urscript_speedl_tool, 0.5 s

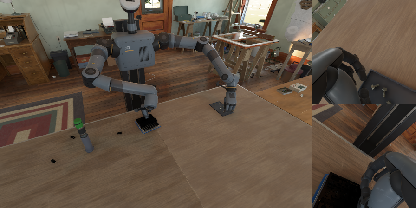R -83 698 783, 0 100 0, -30 0 95, 0, tips 18 41 105, 24 50 107, 6 45 64, -14 43 56. L 484 697 838, -1 100 0, 12 0 99, 5, tips 17 -31 108, 25 -61 109, 6 -44 75, -13 -40 67. Base. Camera 722, -1 60 80, 100 2 0

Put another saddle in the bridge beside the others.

speedl(in_tool([-0.001, 0.002, -0.019, 0.00, 0.00, 0.00]), a=5) # right
rq_move(239) # right
set_thumb([-0.002, -0.021, 0.004]) # right
set_index([0.002, 0.029, 0.005]) # right
set_middle([0.000, -0.002, 0.019]) # right
set_ring([0.001, -0.004, 0.017]) # right
speedl(in_tool([0.000, 0.000, 0.000, 0.00, 0.00, 0.00]), a=5) # left
rq_move(243) # left
set_thumb([0.000, 0.000, 0.000]) # left
set_index([0.000, 0.000, 0.000]) # left
set_middle([0.000, 0.000, 0.000]) # left
set_ring([0.000, 0.000, 0.000]) # left
set_base([0.000, 0.000, 0.000])
